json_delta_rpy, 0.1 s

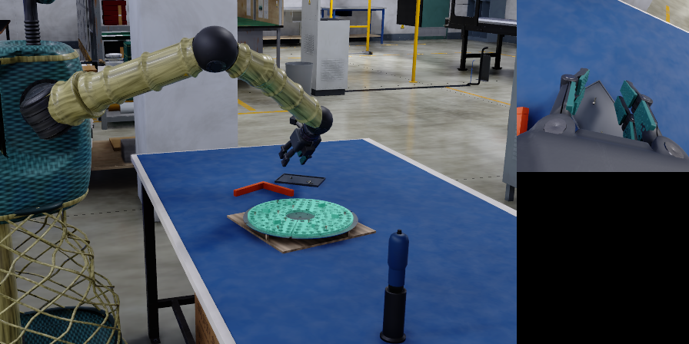R 830 -165 78, -4 73 -68, 100 5 0, 55. Base. Camera -30 -2162 646, 33 90 -27, 94 -35 0

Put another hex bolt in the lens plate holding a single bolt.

{"arm": {"position": {"x": -0.7, "y": -1.2, "z": -2.0}, "rotation": {"roll": 4.9, "pitch": 0.2, "yaw": -1.6}, "grip": 0.42}}
